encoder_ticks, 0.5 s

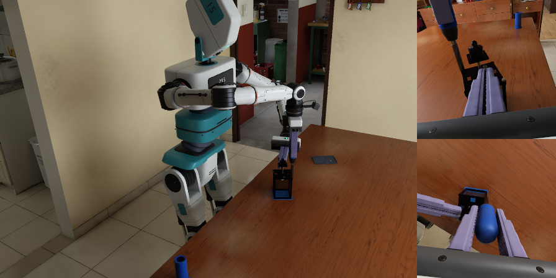R joints 102 14 -103 79 -77 83 33, 506 -43 985, 1 0 -100, 49 -87 0, 32. L joints 43 50 -80 104 -31 17 -99, 435 2 887, 26 -92 -28, -96 -27 0, 2. Torso joints 392. Base. Camera 1050 -1384 1700, -53 74 -41, 82 56 -5
3208,2212,881,2947,1170,2987,2429,32,2543,2619,1135,3226,1692,2242,918,2,392,0,0,2048

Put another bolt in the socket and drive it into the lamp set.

3202,2215,877,2952,1166,2980,2429,22,2544,2619,1135,3225,1692,2242,919,1,392,0,0,2048
